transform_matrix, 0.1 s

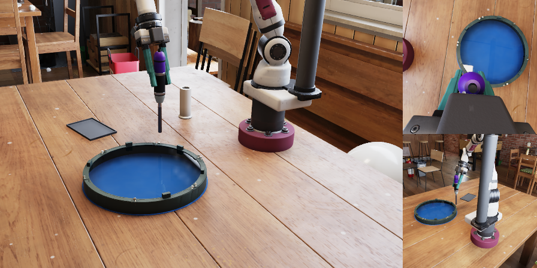R 333 -41 221, -2 41 -91, 100 5 0, 30. Camera 787 1018 585, -44 -80 -41, -88 47 3
matrix: -0.043 0.999 -0.021 0.333 0.909 0.048 0.414 -0.041 0.415 -0.001 -0.910 0.221; gripper: 0.030

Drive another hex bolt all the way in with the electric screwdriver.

matrix: -0.090 0.995 -0.043 0.324 0.902 0.100 0.421 -0.023 0.423 -0.001 -0.906 0.225; gripper: 0.000
